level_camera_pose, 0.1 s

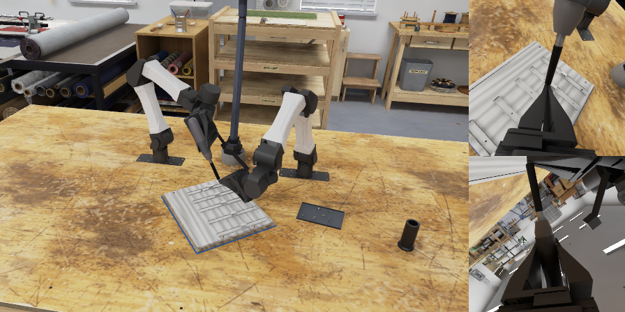R -87 579 1085, -11 15 -98, 88 -44 -17, 31. L -29 687 1056, -68 62 39, 50 0 87, 2. Camera 798, 1 49 87, 100 -2 0
R478645521489515402588456483031 L493672514432562539550500587002

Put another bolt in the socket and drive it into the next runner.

R478645521502509400591459498027
